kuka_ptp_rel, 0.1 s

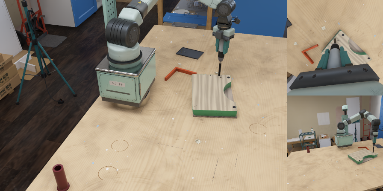R joints -80 65 -70 100 66 68 105, 402 270 956, 0 0 -100, 90 -44 0, 32. Camera 557 -1236 1749, -30 76 -58, 94 34 -5

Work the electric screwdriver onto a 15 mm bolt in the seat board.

GRIP(0.0)
